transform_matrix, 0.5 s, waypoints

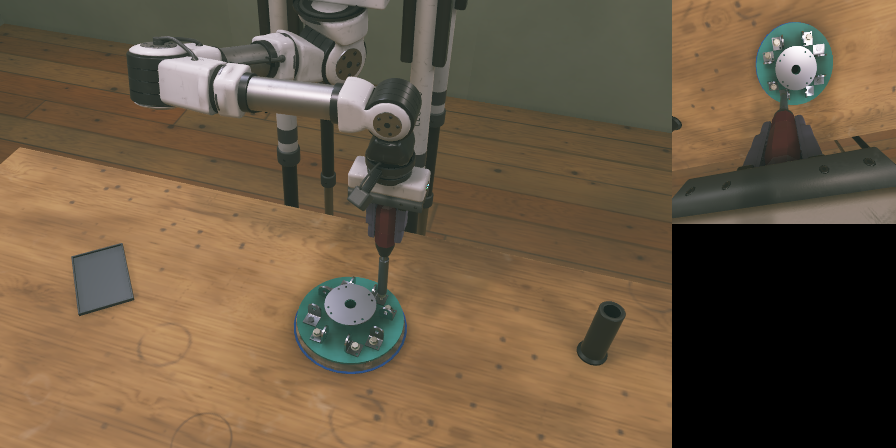R 567 199 187, 0 0 -100, -1 -100 0, 31. Base. Camera 1236 345 869, -68 -23 -70, -31 95 -1
matrix: 1.000 -0.008 -0.003 0.567 -0.008 -1.000 0.002 0.199 -0.003 -0.002 -1.000 0.187; gripper: 0.031
base: 0.000 0.000 0.000

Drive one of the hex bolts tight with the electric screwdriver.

matrix: 1.000 -0.009 -0.004 0.571 -0.009 -1.000 0.002 0.199 -0.004 -0.002 -1.000 0.186; gripper: 0.000
